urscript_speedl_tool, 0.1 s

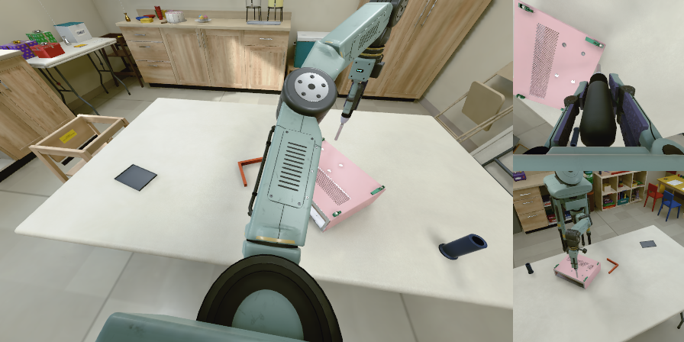R 325 299 563, 4 100 -4, 62 1 79, 32. Base. Camera 575, 0 75 66, 100 0 0

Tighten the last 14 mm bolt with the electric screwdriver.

speedl(in_tool([0.097, 0.035, 0.007, -0.03, -0.02, -0.90]), a=5)
rq_move(255)
set_base([0.000, 0.000, 0.00])
